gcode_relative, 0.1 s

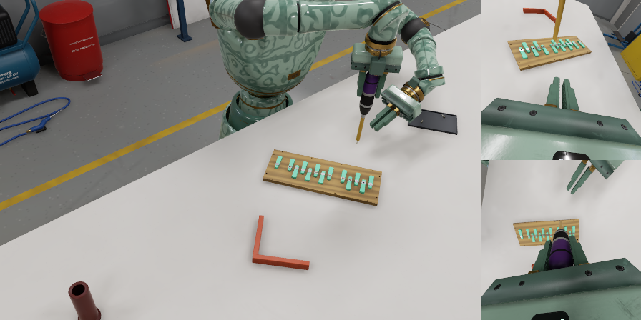R 563 -140 1018, -1 1 -100, 71 70 0, 33. L 537 -30 840, -8 -88 -46, -100 6 6, 7. Base. Camera 1151 -998 1704, -58 45 -68, 61 79 1

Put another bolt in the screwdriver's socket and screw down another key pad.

T1 G91 G1 X13.5 Y-10.3 Z-9.4 A0.0 B0.0 C0.0 S22.9
T2 G91 G1 X2.8 Y24.0 Z-2.4 A7.4 B0.9 C1.1 S8.3
